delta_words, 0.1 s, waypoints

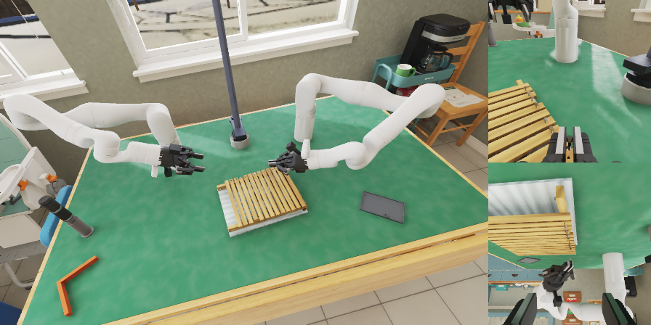R -234 605 595, 85 50 17, -20 0 98, 62. L 61 694 647, -89 35 29, 30 -3 95, 6. Camera 795, -7 72 69, 100 10 0

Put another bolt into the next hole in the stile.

R right 1 L left 7 down 15 away 3 tipnear 1 close 1
